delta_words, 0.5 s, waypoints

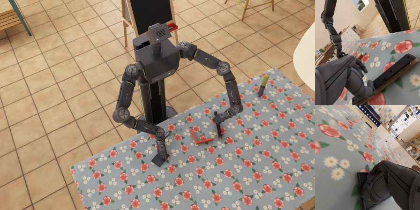R -62 1752 865, 1 100 -5, 18 -5 -98, 4, tips 14 27 90, 15 52 92, 6 36 63, -8 34 55, -18 32 50. L 343 1691 1099, -5 100 0, 100 5 4, 12, tips 14 -22 91, 14 -57 92, 5 -36 63, -8 -34 55, -18 -33 50. Base. Camera 2513, -5 80 60, 100 6 0

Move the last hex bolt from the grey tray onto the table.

R down 2 tipaway 0 close 4t501506500i502490500m500500499r500501499l500500500 L right 0 close 1t500500500i500500500m500500500r500500500l500500500 B500500500
